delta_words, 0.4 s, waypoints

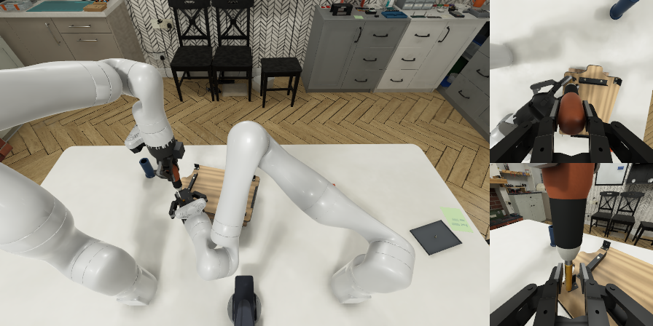R -219 682 410, -49 30 82, 86 0 51, 26. L -226 552 421, -1 100 0, 11 0 99, 34. Camera 1581, 0 77 63, 100 0 0

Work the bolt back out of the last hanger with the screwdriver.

R right 0 L up 1 tipaway 0 close 34
